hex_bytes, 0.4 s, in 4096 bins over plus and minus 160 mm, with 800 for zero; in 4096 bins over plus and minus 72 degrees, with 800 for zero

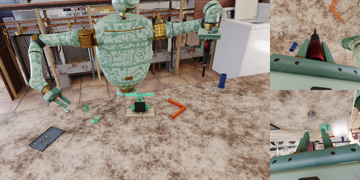R -437 575 878, 75 63 -19, 17 10 98, 35. L 384 312 954, 1 100 0, -94 1 34, 35. Base. Camera 1392, -2 49 87, 100 5 0

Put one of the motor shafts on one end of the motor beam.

8C17FD7F48288168D7AE64E35128777FB7FD6E1FD8800800800
